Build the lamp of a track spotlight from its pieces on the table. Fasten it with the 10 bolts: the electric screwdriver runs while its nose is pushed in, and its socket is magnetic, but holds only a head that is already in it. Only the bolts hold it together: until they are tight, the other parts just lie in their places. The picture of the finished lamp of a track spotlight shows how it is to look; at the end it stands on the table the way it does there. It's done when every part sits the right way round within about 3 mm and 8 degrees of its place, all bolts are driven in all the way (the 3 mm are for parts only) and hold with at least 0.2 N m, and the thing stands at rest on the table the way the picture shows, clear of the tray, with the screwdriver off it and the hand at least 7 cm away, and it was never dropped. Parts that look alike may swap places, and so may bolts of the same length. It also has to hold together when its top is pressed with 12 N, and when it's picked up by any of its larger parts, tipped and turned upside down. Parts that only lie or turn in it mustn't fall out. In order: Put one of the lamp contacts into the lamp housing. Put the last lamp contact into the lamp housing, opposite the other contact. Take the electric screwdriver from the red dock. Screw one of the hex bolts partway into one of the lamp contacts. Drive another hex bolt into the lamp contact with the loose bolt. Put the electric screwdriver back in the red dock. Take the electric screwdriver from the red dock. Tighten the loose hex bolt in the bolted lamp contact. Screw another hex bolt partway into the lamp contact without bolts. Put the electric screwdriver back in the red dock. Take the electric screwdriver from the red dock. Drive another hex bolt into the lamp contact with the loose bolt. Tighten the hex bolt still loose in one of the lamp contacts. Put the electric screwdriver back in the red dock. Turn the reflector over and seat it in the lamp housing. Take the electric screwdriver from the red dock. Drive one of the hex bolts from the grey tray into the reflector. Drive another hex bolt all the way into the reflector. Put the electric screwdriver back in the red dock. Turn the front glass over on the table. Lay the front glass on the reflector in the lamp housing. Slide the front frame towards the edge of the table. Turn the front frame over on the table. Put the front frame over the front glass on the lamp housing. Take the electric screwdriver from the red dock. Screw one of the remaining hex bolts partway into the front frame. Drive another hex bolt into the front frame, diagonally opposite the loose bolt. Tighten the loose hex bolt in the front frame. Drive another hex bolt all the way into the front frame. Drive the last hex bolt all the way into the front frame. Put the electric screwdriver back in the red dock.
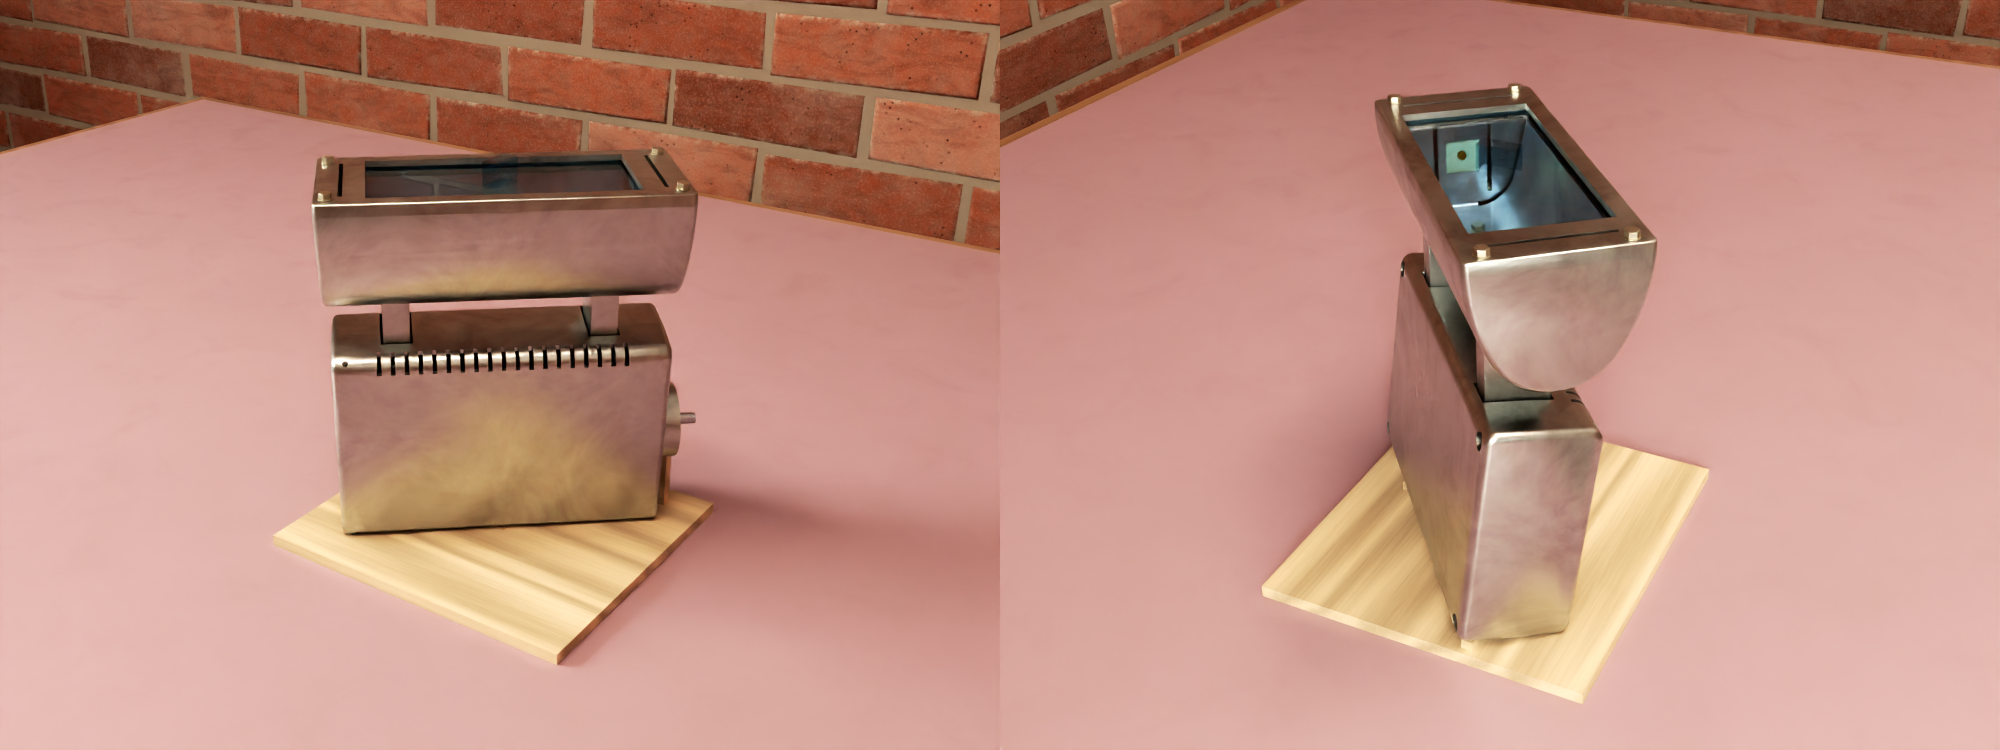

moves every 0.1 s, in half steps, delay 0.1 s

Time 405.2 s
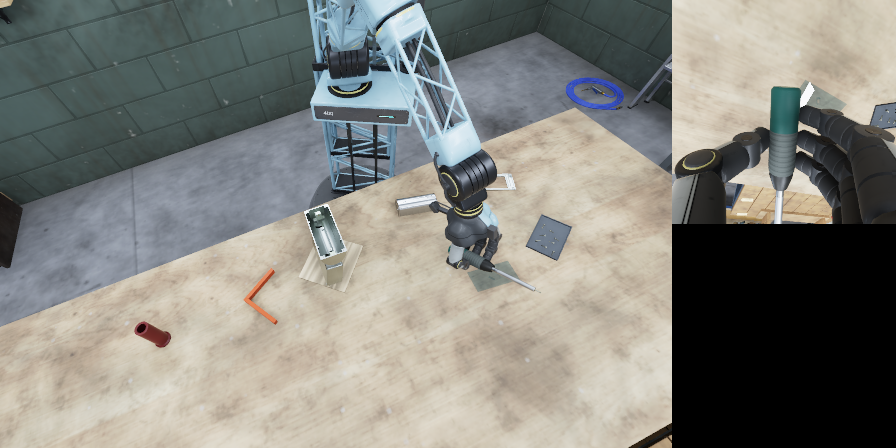C555 R563686352526595486578487561025t500475675i530523678m500523678r470522678e498549440

R431468490518540470500
R431468493520538468500
R431468496522538468500e415502511
R431468496522538468500
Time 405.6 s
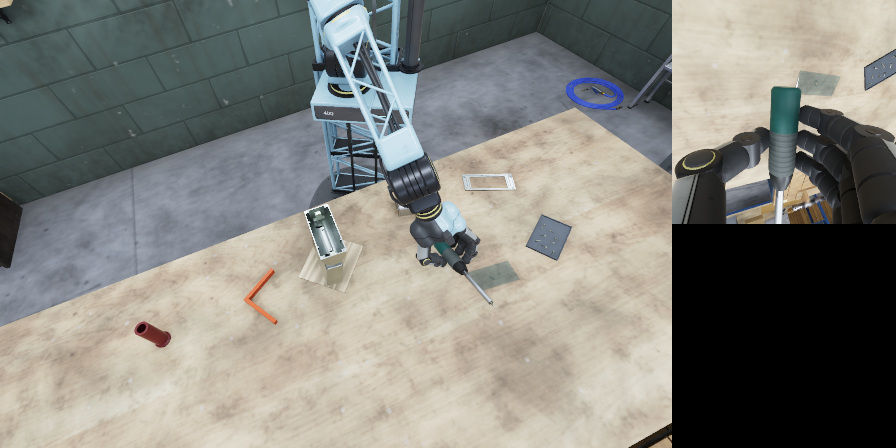C555 R548679351543589489587462531025t500475675i530523678m500523678r470522678e480548442

R434470496524536467500
R429470500527534467500
R426470500529534467500
R432470503532534467500
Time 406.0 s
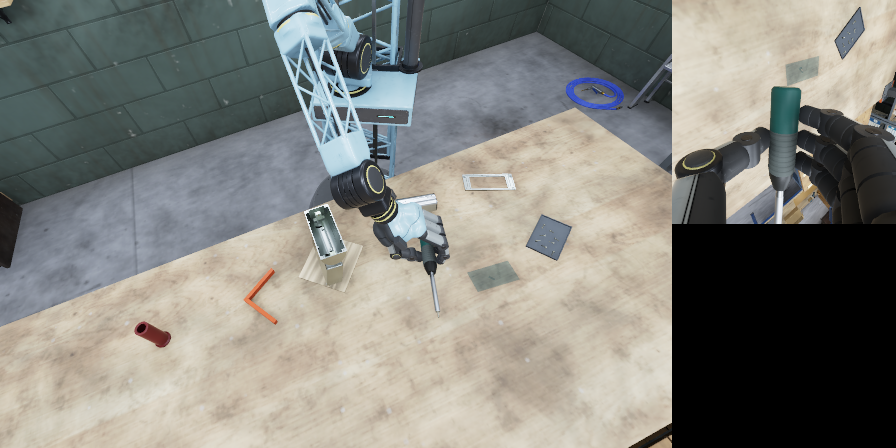C555 R534673350560579491579439498025t500475675i530523678m500523678r470522678e462550445

R433470502532532467500
R432470503532530467500
R432470506534528466500
R433470508537526466500
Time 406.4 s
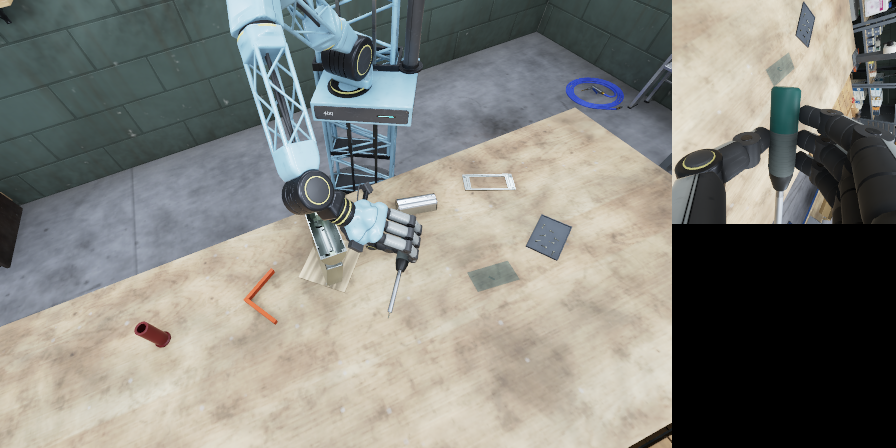C555 R519666351576565492559427464025t500475675i530523678m500523678r470522678e449553449

R433470508538524467500
R435472509538522467500
R435472509539520466500e457526504
R436472510541518467500
